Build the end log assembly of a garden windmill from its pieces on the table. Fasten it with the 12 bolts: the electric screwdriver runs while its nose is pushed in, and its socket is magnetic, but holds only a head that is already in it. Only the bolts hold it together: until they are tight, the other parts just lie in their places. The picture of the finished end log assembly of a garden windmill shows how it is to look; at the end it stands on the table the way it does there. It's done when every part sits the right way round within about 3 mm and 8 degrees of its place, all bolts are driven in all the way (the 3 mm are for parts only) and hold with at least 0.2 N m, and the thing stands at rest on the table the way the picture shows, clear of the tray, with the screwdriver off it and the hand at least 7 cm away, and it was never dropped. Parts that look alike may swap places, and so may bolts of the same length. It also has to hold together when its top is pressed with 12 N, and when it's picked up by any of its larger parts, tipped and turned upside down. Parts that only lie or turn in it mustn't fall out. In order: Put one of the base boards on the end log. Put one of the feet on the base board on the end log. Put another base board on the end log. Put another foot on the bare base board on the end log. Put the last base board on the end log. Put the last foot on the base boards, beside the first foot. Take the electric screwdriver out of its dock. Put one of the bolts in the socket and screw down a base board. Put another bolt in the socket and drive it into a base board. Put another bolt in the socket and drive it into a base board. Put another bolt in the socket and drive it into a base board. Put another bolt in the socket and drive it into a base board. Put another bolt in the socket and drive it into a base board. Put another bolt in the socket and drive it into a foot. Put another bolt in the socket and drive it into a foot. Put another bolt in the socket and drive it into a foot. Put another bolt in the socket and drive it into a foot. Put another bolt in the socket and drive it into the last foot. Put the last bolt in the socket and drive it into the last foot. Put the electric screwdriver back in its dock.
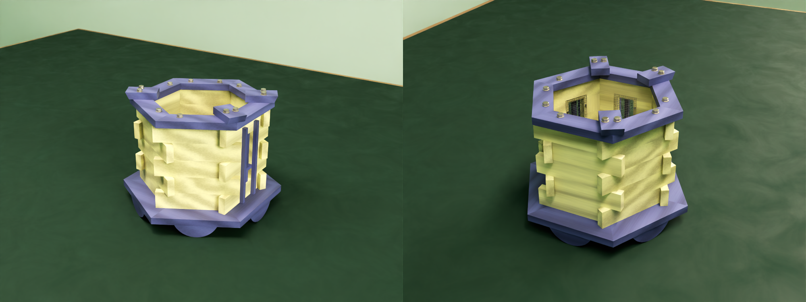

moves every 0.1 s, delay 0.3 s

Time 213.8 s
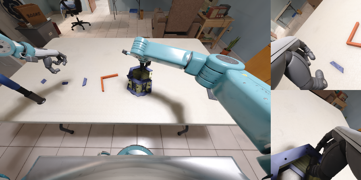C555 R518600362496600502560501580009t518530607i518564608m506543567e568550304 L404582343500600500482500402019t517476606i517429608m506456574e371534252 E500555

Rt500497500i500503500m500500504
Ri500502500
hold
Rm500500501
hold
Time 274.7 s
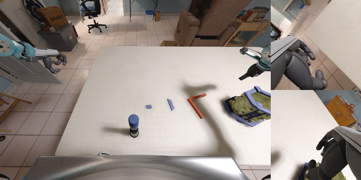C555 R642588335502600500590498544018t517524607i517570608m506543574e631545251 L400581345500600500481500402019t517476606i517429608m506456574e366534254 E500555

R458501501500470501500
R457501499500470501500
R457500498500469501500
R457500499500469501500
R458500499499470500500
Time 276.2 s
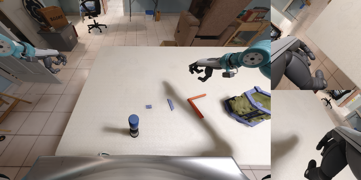C555 R578590335500600501444500583018t517524607i517570608m506543574e629550255 L400581345500600500481500402019t517476606i517429608m506456574e367534254 E500555

R479530479499469500500
R480530479500469500500
R481530479500469500500
R480530479500470500500
R481529480500473500500
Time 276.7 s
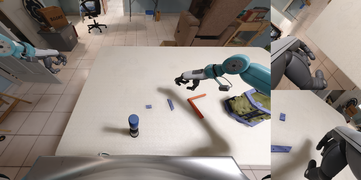C555 R565604326500600500409500540018t517524607i517570608m506543574e625557259 L400581345500600500481500402019t517476606i517429608m506456574e366534254 E500555

R485528482500477500500
R490524487500484500500e492510507
R493521492500490500500
R497516496
R499511498
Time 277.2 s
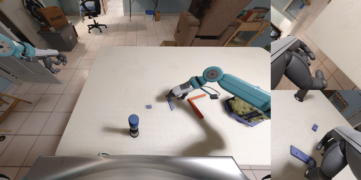C555 R555620315500600500400500493018t517524607i517570608m506543574e620565263 L400581345500600500481500402019t517476606i517429608m506456574e366534254 E500555

R500505499
R500502500
hold
hold
hold
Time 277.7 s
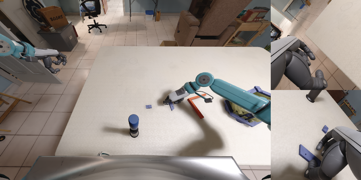C555 R554626314500600500401500487018t517524607i517570608m506543574e618567263 L400581345500600500481500402019t517476606i517429608m506456574e366534254 E500555

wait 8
R501501500
R501503500
R501504500
R501505501
R501505501
R500505501
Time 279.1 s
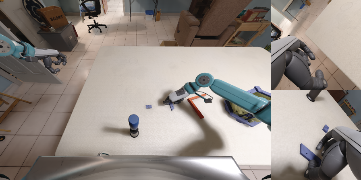C555 R555627314500600500401500487018t517524607i517570608m506543574e618567263 L400581345500600500481500402019t517476606i517429608m506456574e366534254 E500555

R500505500
R500505500
hold
R500501501
hold
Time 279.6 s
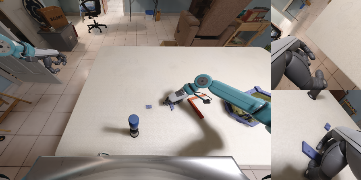C555 R555629314500600500401500487018t517524607i517570608m506543574e618568263 L400581345500600500481500402019t517476606i517429608m506456574e366534254 E500555

hold
Ri499501500
hold
R500501500
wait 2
R500501500t500504500i500497501
Ri500495501
Rt500501500i500499500
Rt500502499i500498499m500500499
Rt500503499i500498499m500500497
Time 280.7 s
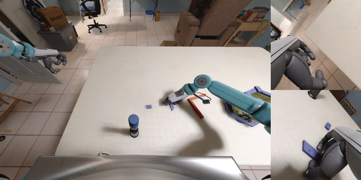C555 R555630314500600500401500487015t517526607i517569608m506543574e618569263 L400581344500600500481500402019t517476606i517429608m506456574e366534254 E500555

hold
R500501500m500500497
Ri500498500m500500497
Rt500501500m500500497
Ri500498500m500500497
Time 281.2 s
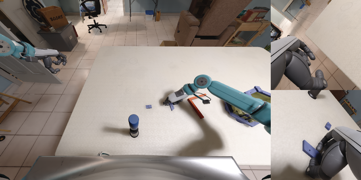C555 R555630314500600500401500487010t517529606i518566607m506543571e617569263 L400581344500600500481500402019t517476606i517429608m506456574e366534254 E500555

R500501500t501501500m500500497
Rt501500500i500500501
Rm500500501
Rm500500503
Rt500501500i500499500
Rt500503500i500498500m500500501
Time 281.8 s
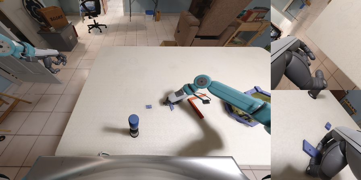C555 R555630314500600500401500487009t518530606i518564607m506543567e617569263 L400581345500600500481500402019t517476606i517429608m506456574e366534254 E500555

Rm500501498
hold
Ri500498500m500500497
Rt500502499m500500498
hold
hold
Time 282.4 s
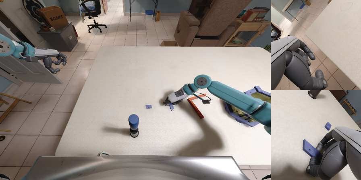C555 R555630314500600500401500487008t518531606i518564607m506544567e617569263 L400581345500600500481500402019t517476606i517429608m506456574e366534254 E500555

Ri500497500
hold
hold
R501502500t500503499
hold
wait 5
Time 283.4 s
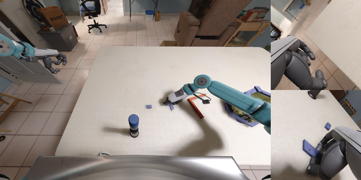C555 R555630314500600500401500487007t517532606i518563607m506544566e618569263 L400581345500600500481500402019t517476606i517429608m506456574e367534254 E500555

hold
hold
hold
hold
hold
hold
hold
Rt501503500
hold
hold
Ri500497499
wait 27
R501498500
R501494500
R500487500
R500482500
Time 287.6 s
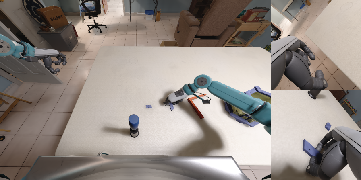C555 R555630314500600500401500487007t518532606i518563607m506544566e618569263 L400581345500600500481500402019t517476606i517429608m506456574e367534254 E500555

R500483500t500503499
R500487500
R500493500
hold
R500500500
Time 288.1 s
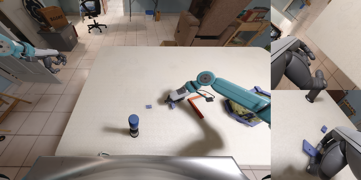C555 R555623314500600500401500487007t518532607i518563607m506544566e619566263 L400581345500600500481500402019t517476606i517429608m506456574e366534254 E500555

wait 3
R500500500e496511497
Re491522493
Re488526492
Re486526493
Re483527493
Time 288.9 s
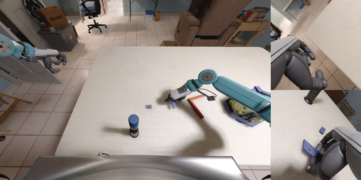C555 R555622314500600500401500487007t518532607i518563607m506544566e618570262 L400581344500600500481500402019t517476606i517429608m506456574e366534254 E500555

Re480528493
Re477528494
Re474527495
Re472526497
Re469525498
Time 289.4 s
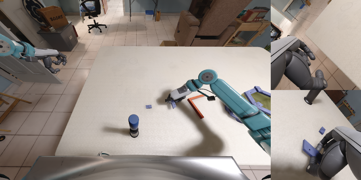C555 R555622314499600500401499487007t518532607i518563607m506544566e608585258 L400581344500600500481500402019t517476606i517429608m506456574e366534254 E500555

Re470521499
hold
hold
hold
R500500500500500499500
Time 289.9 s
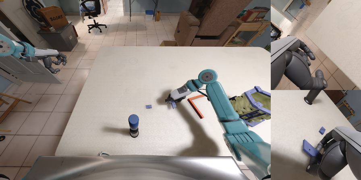C555 R555622314499600500401499487007t518532607i518563607m506544566e595596256 L400581344500600500481500402019t517476606i517429608m506456574e366533254 E500555

hold
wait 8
R500499500
R502496499500503500500
R505490499500507500500e508497495
R510483498500514500500e519492491
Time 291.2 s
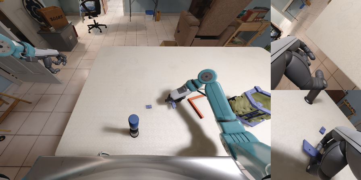C555 R555622314501600500401501487007t518532607i518563607m506544566e595595256 L400581345500600500481500402019t517476606i517429608m506456574e366534254 E500555

R514475499500520501500e527486488
R518467499500525501500
R521461498500528500500t499503498
R522459497500530500500
R523459497500531501500
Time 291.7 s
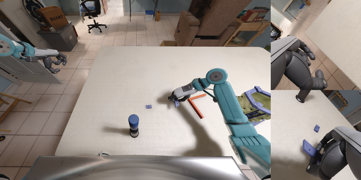C555 R560613314500600500401500511007t518532607i518563607m506544566e604591251 L400581344500600500481500402019t517476606i517429608m506456574e367533254 E500555

R522460497499531501500
R521461497499531500500e521481494
R523464497500531500500
R528469496500531500500t501502499e521478488
R533478495500531500500e520479482
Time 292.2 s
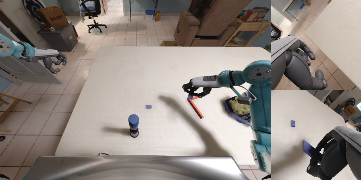C555 R572591312500600500422500562007t517532606i518563607m506544566e613585246 L400581345500600500481500402019t517476606i517429608m506456574e366534254 E500555

R537485495500531500500
R542493495500530500500t500503499
R546499495500531500500e505496476
R547502493499531500500
R547501493499531499500
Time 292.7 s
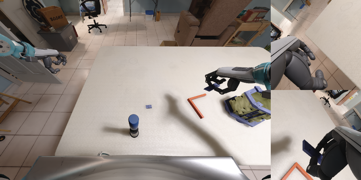C555 R586579310500600501463499593007t518532606i518563607m506544566e620577239 L400581344500600500481500402019t517476606i517429608m506456574e366534254 E500555

R547500494500531499500e502496485
R546500494500531499500e506490484
R546500494500531499500
R546500495499531500500t501503499
R546501495499531500500
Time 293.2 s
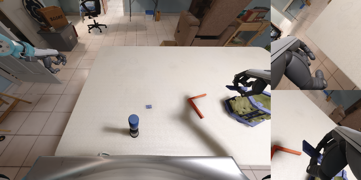C555 R611578306500600501519499598007t517532606i518563607m506544566e622576229 L400581344500600500481500402019t517476606i517429608m506456574e366533254 E500555

R546502495500531499500
R546503494500531499500
R547505495499531499500
R546509496499531499500
R544513496500531499500e505491506
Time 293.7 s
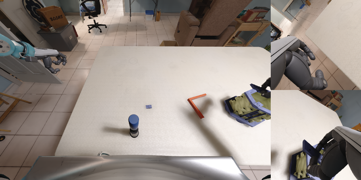C555 R638578303500600501573500568007t518532606i518563607m506544566e624572227 L400581344500600500481500402019t517476606i517429608m506456574e366534254 E500555

R542517496500530499500
R540520495499530499500
R536522495499527500500
R531523496500524499500
R522522497500517499500
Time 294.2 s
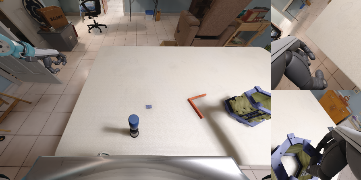C555 R661584300500600500598500519007t518532606i518563607m506544566e626568232 L400581344500600500481500402019t517476606i517429608m506456574e366534254 E500555

R514520499500511500500
R507515500500505500500
R502510500
R500505500
hold
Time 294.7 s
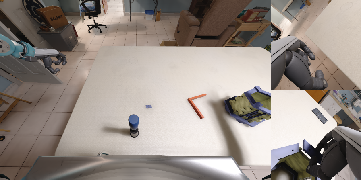C555 R673594298500600500599500485007t518532606i518563607m506544566e626568236 L400581344500600500481500402019t517476606i517429608m506456574e366534254 E500555

hold
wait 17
Ri501497499
hold
hold
Rt500503500
